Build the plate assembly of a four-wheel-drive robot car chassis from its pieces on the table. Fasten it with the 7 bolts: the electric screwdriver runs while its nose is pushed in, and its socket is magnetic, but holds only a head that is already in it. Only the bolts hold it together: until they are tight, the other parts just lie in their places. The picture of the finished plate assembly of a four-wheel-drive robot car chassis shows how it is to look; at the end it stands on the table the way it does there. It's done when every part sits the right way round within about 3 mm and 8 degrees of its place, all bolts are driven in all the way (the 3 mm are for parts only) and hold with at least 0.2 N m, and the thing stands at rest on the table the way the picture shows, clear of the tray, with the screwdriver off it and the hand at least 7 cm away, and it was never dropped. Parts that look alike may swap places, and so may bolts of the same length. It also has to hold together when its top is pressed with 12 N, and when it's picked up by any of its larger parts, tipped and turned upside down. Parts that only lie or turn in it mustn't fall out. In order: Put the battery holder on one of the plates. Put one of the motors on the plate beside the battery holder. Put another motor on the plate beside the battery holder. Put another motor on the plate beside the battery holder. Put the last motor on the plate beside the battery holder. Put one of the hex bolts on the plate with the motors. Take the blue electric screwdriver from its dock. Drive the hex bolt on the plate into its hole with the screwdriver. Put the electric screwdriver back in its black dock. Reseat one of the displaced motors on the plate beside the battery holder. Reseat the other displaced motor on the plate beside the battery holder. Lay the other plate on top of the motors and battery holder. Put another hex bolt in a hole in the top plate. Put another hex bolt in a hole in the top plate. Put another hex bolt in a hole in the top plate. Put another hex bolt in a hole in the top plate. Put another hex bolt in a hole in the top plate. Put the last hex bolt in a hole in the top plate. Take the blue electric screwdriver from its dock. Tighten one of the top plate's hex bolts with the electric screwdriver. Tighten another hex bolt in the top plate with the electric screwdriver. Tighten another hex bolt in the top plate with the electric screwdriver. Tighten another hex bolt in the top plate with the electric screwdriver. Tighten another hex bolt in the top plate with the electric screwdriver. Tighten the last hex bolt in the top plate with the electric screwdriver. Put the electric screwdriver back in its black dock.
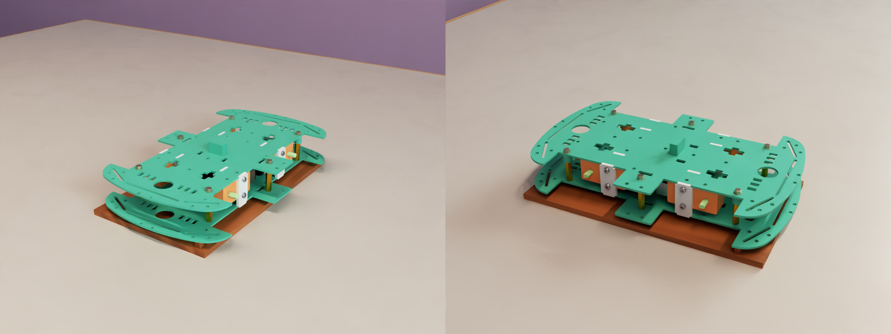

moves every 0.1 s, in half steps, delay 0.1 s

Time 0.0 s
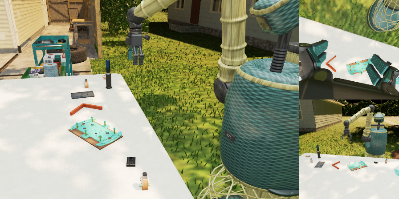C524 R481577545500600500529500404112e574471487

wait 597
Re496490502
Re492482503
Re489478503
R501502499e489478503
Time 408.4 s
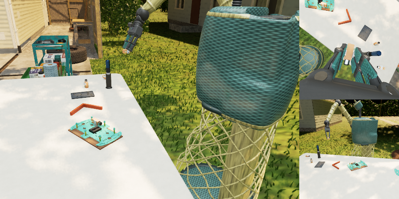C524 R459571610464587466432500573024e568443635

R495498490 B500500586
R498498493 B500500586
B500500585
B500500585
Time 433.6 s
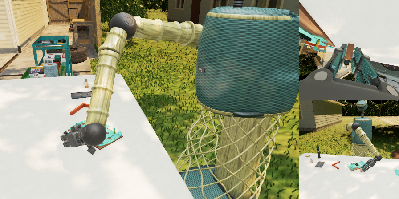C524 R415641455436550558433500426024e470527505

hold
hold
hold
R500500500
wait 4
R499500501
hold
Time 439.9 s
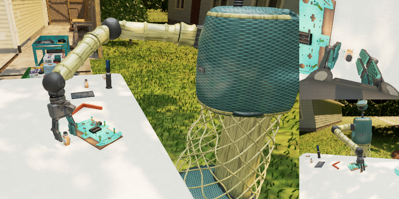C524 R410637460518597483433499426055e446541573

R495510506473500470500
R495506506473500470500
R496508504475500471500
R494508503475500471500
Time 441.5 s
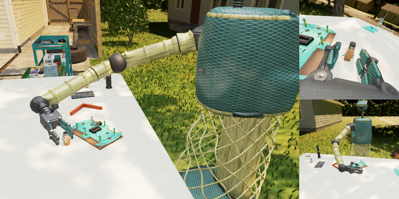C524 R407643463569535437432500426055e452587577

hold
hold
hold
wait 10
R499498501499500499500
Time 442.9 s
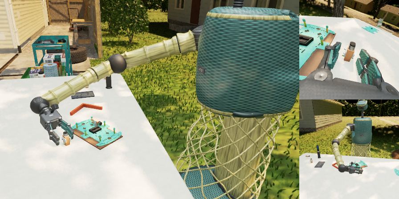C524 R407642463569535437432500426055e452587577

R499498501497500497460
R500498500497500497460
R500498500499500499461
R500500500
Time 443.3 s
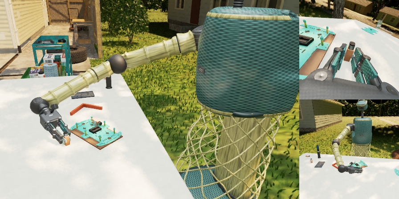C524 R406642463570532436432500426025e453588576

hold
hold
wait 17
R501494499
R501488499
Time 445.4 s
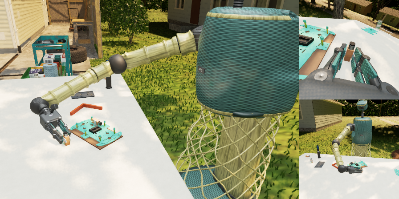C524 R406642463570532436432500426025e453588576

R500474500501500501500
R500462503503500503500
R500452503505500507500
R504454504509500511500e490460529
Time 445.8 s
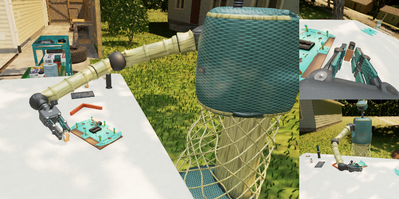C524 R406635464569535436432500427025e451583580

R505462507516500518500
R506470508519500523500
R506476508522498526500
R506480508525500529500e490436526
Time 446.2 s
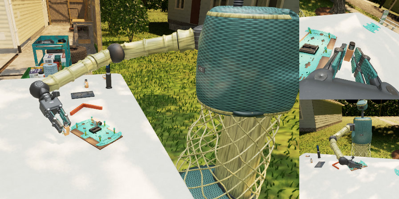C524 R407628465562554443432499426025e449570587

R508482510525500529500
R509484511523500529500
R509488511524498527500
R508490510524498527500
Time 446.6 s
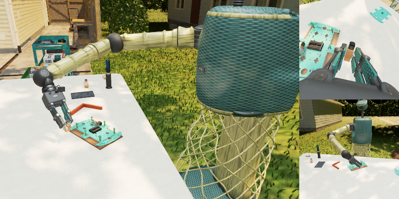C524 R409625467548575454433498426025e447556591

R506490508524500527500e497438500
R508492510524500527500
R509494511524500527500
R509496511524498527500
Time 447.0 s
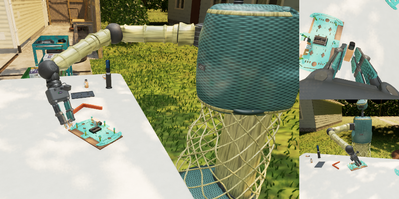C524 R411624470531590469433498426025e447543591

R509492511524498527500e504442484
R512494511524500527500
R513496512525500526500
R510492512525498526500
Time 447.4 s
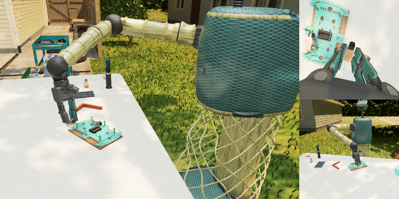C524 R413623472513598485434497425025e448530587

R512498514525498529500e507444469
R516498515525498529500
R518500519527498527500
R521500522525498526500e510452463
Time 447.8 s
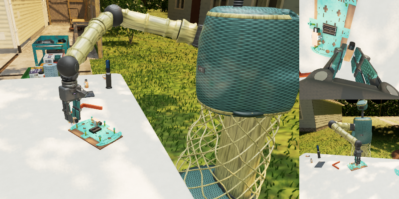C524 R416623476492600504436498423025e449518580

R525506526524498524500
R528510531521498522500
R528516528516498518500
R525520523512498511500e504492487
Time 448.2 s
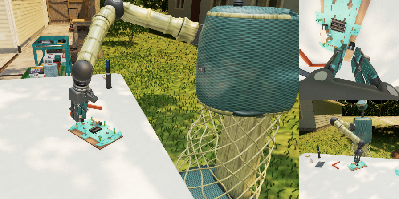C524 R421625482476595518437499422025e451510575

R516522515506498505500
R509518508503500503500
R503508503
R503502500
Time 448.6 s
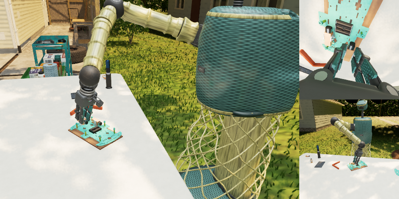C524 R423629484473594521438500422025e451511573

hold
hold
hold
hold
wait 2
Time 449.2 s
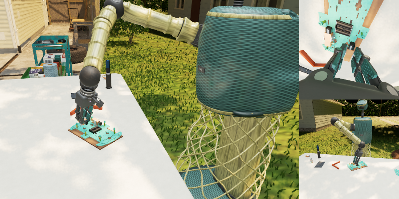C524 R423629484473594521438500422025e451511573

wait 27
R500502497500500497500
R501506493498500496500
R501512490497500494500
R500520492495500493500
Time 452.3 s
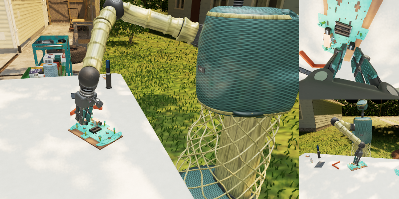C524 R423630483476595520438501422025e451512573

R500524494494502492500
R500524497494502492500e492528515
R500518500494500495500
R499512501496498496500
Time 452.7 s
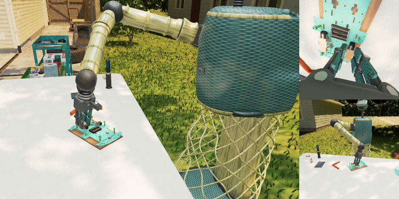C524 R423635482481597516437501422025e449517575

R500506500
R501504499
R503504500
R503502500
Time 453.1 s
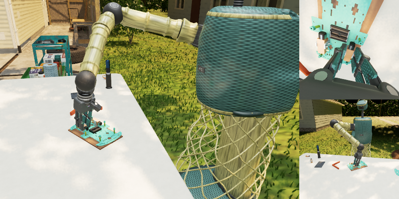C524 R423637482482597515438501422025e449518576

hold
R501500501
hold
R501500501
hold
R500500500
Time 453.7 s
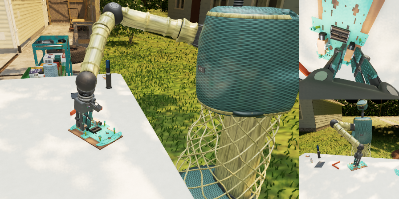C524 R424637483482597515438501422025e449518576

hold
hold
R500500500501500501500
R500500500504500504500
R501500499508500510500
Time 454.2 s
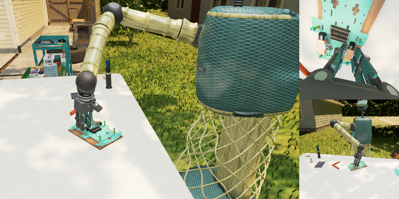C524 R424637483481597516438501422025e449518575

R501500496509500511500
R503502497506500508500
hold
hold
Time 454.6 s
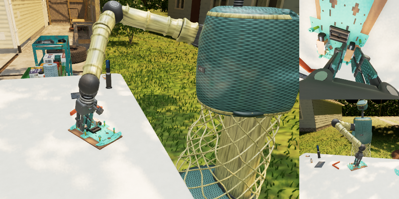C524 R424637482475595521438501422025e450516570

hold
hold
hold
hold
R501500499500502500515
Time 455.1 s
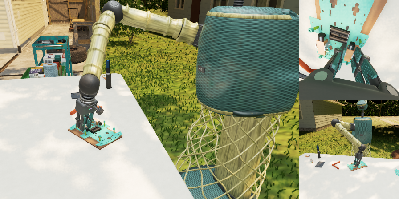C524 R424637482475595520438501422025e450516570

R501500499500502500507
hold
hold
R500498500
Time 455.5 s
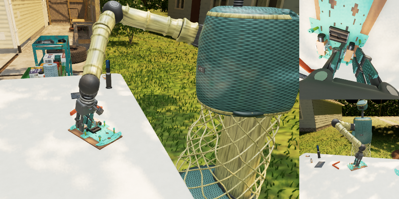C524 R424638482476595521437501422032e450516570

hold
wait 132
R501498499
R503494497
R503486497e500498503
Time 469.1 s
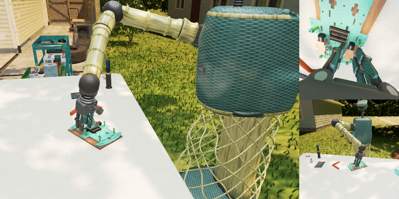C524 R424637482476595521437501422032e450516570

R503470497500498500500
R504456501503496500514
R502450513506492500500e508470515
R498454526508486500500
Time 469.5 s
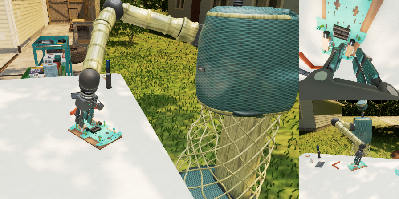C524 R425629483475594522440502420047e451511572

R492468541513480498500
R488480552515474498500e506478529
R488488557517470496500
R487490559518468498500
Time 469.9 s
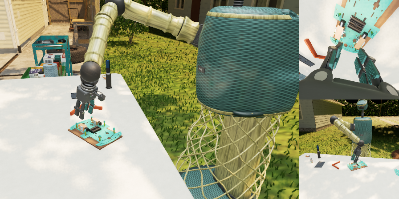C524 R423624493472592526455512411046e453506579

R489492560520470496500e506484529
R493494558520470496500
R490494559520470496500
R489492560521470495500e507484525
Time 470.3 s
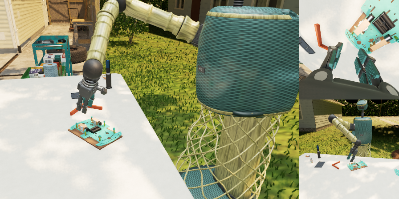C524 R420622506467589532477525406046e454502585

R487492559521470495500
R487494559521470495500e508486527
R490494561522472493500
R490490561522472493500e510482528
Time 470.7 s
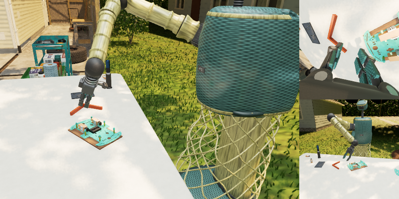C524 R418621519464585538500540408046e456499591

R489490560522472493500
R490494559522472493500
R488494557522474493500e510486522
R488492557524474492500
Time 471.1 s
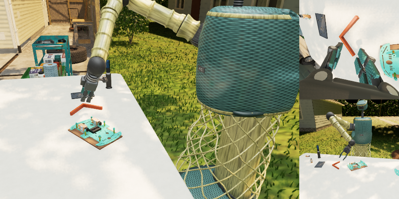C524 R415619532459581543521554418046e458495597

R487496559524474492500
R486498560525474490500e509488519
R487498559524474489500
R486498557524474489500
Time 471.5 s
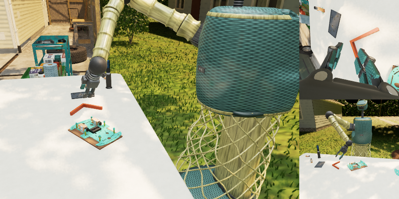C524 R412619545456576548540564435046e461492602

R489496560525476490500e509486517
R492496563525476490500
R491498560524476489500
R490500556525476488500e508488510
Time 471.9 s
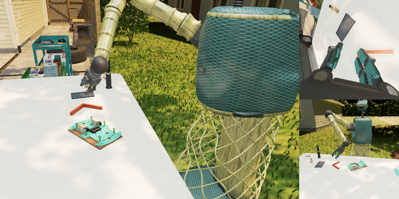C524 R410618558453571553556570456046e463489605

R488500554528478487500
R487500556528478487500
R486500557526478489500e506490505
R489502560525478488500
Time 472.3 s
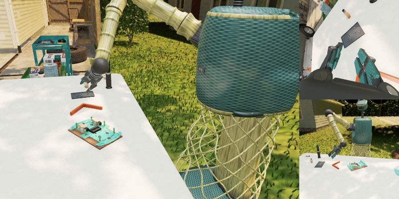C524 R407619570450565558568570481046e464487606

R490504559526480486500
R491504557526480486500e503494500
R488504557526480486500
R486504560526480486500
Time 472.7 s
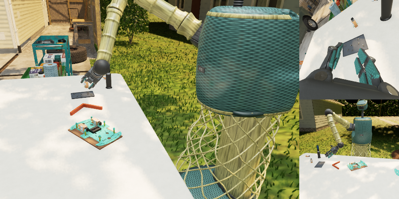C524 R405620583447559561577564505046e465485607

R486504560528480485500e501496496
R487504559528482485500
R487506559528482485500
R487508559529484486500e495504487
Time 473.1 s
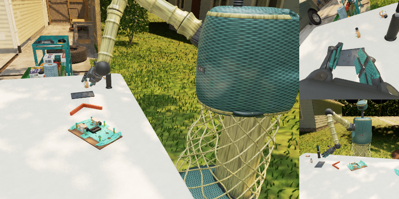C524 R402621597445552565581551529046e465484605

R490508559530484484500
R490510559528484485500
R491510557526484483500e492508485
R491514557529486483500
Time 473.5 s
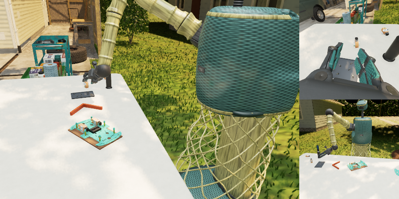C524 R399623610442545568582533548046e464485602

R490516559529486483500e486518479
R486518557529486483500
R487520553526488483500e485526481
R492524544523490486500
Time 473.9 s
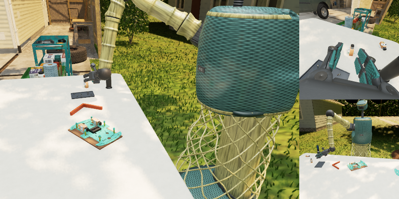C524 R397628622441538571579511560046e461490597

R494528533518492489500
R497534521512494492500
R498528511e487530496
R500518503503500500500
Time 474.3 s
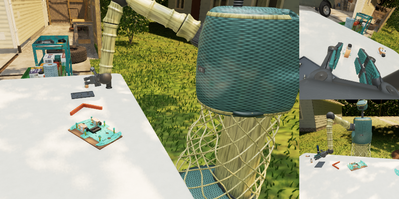C524 R395634628440535572577500564046e457497594

hold
hold
R500498497
hold
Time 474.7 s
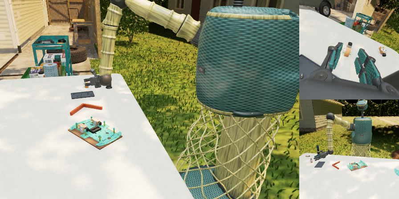C524 R396635628440534572577500564046e457498594

R500500500
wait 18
R500500500
R496504504
R491510510
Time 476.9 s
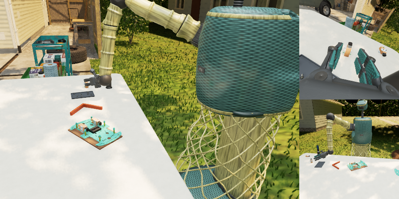C524 R395635628440534572577500564046e456499594

R481516521
R476520527e492526515
R477522528501500501500
R481520524
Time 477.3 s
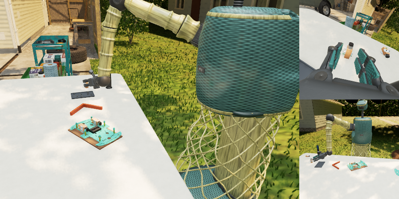C524 R392638632440534572577500564046e455502596

R488514516
R495508509
R497502503
hold
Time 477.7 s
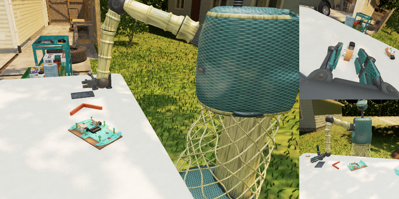C524 R389642636440533573577500564046e454507597

hold
hold
hold
R500498500
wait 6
R501498499
R503498497
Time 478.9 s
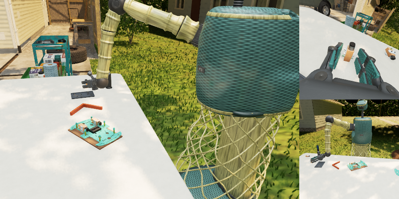C524 R388642636440533572577500564046e454506597

R503498497500500500468
hold
hold
hold
